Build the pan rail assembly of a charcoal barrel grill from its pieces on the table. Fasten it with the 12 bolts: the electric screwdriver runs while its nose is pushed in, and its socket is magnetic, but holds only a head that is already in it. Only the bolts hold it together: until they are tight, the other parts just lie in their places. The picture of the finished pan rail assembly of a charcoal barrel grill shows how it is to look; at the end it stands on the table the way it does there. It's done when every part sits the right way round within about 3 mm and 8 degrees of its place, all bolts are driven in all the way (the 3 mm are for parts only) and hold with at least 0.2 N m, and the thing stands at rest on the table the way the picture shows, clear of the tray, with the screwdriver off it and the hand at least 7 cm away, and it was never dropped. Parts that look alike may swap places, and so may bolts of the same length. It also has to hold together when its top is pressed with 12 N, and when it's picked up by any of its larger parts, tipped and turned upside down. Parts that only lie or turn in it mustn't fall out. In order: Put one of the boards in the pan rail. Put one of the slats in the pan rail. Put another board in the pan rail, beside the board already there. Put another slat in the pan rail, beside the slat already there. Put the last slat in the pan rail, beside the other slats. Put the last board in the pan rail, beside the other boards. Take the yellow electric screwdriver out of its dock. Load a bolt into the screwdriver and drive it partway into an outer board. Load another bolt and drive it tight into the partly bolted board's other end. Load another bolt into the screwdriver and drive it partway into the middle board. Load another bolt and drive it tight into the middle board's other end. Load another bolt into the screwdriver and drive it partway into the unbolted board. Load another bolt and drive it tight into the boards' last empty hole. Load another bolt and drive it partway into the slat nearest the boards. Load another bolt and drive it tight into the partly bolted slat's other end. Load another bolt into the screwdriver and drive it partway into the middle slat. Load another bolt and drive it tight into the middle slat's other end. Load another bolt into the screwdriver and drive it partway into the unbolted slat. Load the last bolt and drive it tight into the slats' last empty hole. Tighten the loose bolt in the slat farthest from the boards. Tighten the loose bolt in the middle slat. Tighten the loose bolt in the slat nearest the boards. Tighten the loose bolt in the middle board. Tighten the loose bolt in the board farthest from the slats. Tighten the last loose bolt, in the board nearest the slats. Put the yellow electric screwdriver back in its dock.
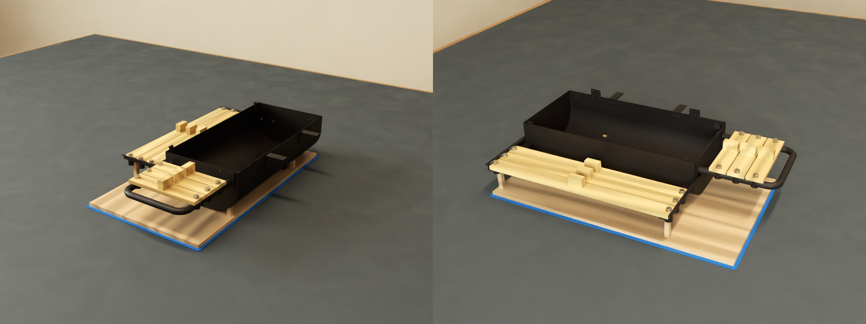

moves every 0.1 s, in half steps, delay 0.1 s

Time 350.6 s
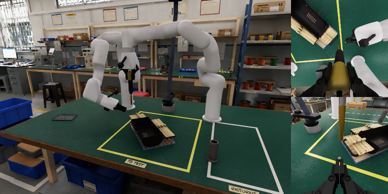C517 R459609536590542494494500400002e444491578 L468553535501600500413501550035e573499526

L471496502
L484496502
L492498501
L497498499
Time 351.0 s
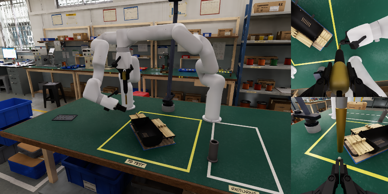C517 R459609536590542494494500400002e444491578 L464553536500600501414500551035e568502526

hold
hold
hold
hold
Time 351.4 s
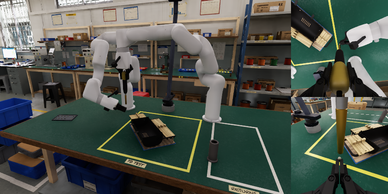C517 R459609536590542494494500400002e444491578 L463553535500600501414500551035e568502526

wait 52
L500500500
L501506502
L501514502
L501518502
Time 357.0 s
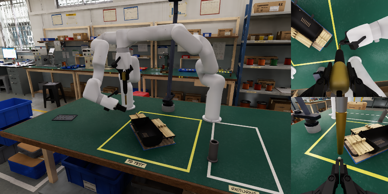C517 R459609536591542494494500400002e444491578 L463555536500600500414500551035e569501526

L501518502
L501512502
R500498500 L501508502
hold
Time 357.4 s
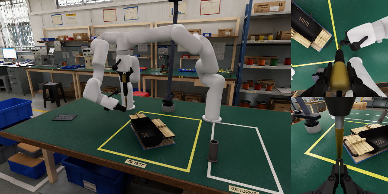C517 R459609536591542494494500400002e444491578 L464558536500600501414500551035e569501526

L500500500
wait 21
L500500500
L500504500
hold
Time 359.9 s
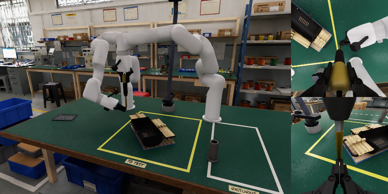C517 R459608536590542494494500400002e444491578 L463558536500600501414500551035e569501526

L500504500
L500502500500494500500
L500502500500488500500
L500502500500484500500
